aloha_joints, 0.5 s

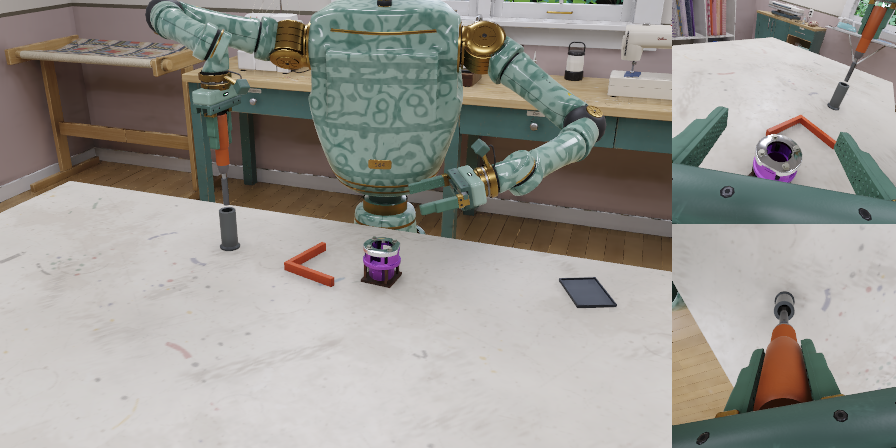R joints 139 65 -127 118 -106 100 -56, 422 -324 260, -1 0 -100, 95 -31 -1, 34. L joints 50 53 -57 98 -54 43 -92, 520 122 185, 26 -94 -21, -97 -26 0, 106. Torso joints 293. Base. Camera 1846 183 705, -90 -16 -40, -17 99 -1
[0.872, 0.918, -0.988, 1.713, -0.944, 0.755, -1.609, 0.96, 2.430, 1.127, -2.223, 2.055, -1.850, 1.740, -0.977, 0.31, 0.293, 0.000, 0.000, 0.000]

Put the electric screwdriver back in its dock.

[0.869, 0.916, -0.985, 1.707, -0.941, 0.763, -1.617, 0.96, 2.290, 1.155, -2.178, 2.078, -1.925, 1.672, -0.923, 0.01, 0.294, 0.000, 0.000, 0.000]
